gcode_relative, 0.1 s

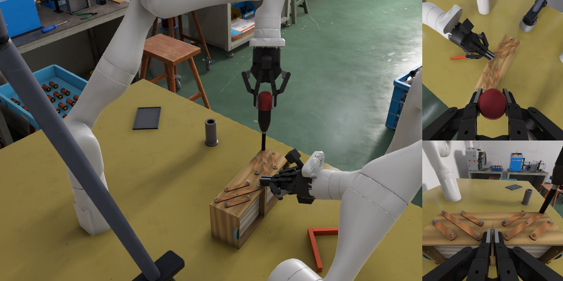R 389 -31 144, -13 92 -37, 99 14 0, 4. L 502 74 302, -40 -30 -87, -60 80 0, 35. Camera -348 -544 945, 57 56 -60, 68 -73 -4

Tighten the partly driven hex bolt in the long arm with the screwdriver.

T1 G91 G1 X0.0 Y0.0 Z0.0 A0.0 B0.0 C0.0 S7.0
T2 G91 G1 X0.0 Y0.0 Z0.0 A0.0 B0.0 C0.0 S20.5
